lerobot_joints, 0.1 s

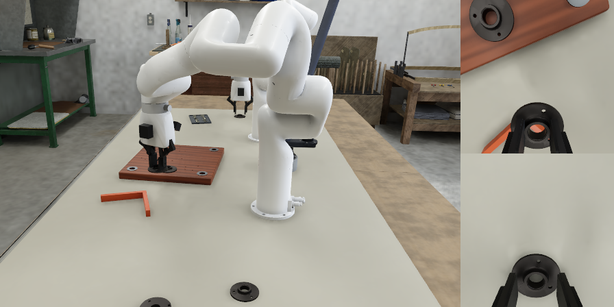R joints 24 -26 -104 145 -45 38 -132, 159 -696 39, 0 0 -100, -100 0 0, 42. L joints 88 -39 -73 147 -46 57 -70, 403 249 114, 0 0 -100, -88 47 1, 27. Camera 164 1414 565, 2 -94 -34, -100 -3 2
{"right_j1.pos": 24.5, "right_j2.pos": -26.4, "right_j3.pos": -103.5, "right_j4.pos": 145.0, "right_j5.pos": -45.3, "right_j6.pos": 37.7, "right_j7.pos": -132.1, "right_grip.pos": 47, "left_j1.pos": 87.6, "left_j2.pos": -38.8, "left_j3.pos": -73.2, "left_j4.pos": 146.7, "left_j5.pos": -45.9, "left_j6.pos": 56.9, "left_j7.pos": -69.9, "left_grip.pos": 30}

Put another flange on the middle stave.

{"right_j1.pos": 24.4, "right_j2.pos": -26.5, "right_j3.pos": -103.5, "right_j4.pos": 145.0, "right_j5.pos": -45.3, "right_j6.pos": 37.7, "right_j7.pos": -132.1, "right_grip.pos": 47, "left_j1.pos": 98.4, "left_j2.pos": -36.1, "left_j3.pos": -75.5, "left_j4.pos": 144.1, "left_j5.pos": -43.8, "left_j6.pos": 55.7, "left_j7.pos": -72.1, "left_grip.pos": 20}
